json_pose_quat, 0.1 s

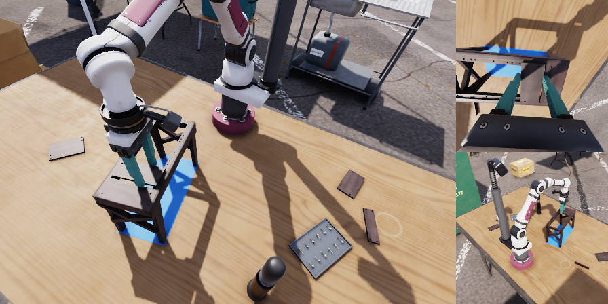R 463 18 204, 2 4 -100, 96 27 2, 46. Camera 645 293 619, -59 -28 -76, -49 87 7
{"arm": {"position": [0.463, 0.018, 0.204], "rotation": [0.005, -0.605, -0.796, -0.019], "gripper": 0.046}}

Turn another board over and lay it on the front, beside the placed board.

{"arm": {"position": [0.463, 0.017, 0.202], "rotation": [0.005, -0.605, -0.796, -0.020], "gripper": 0.040}}
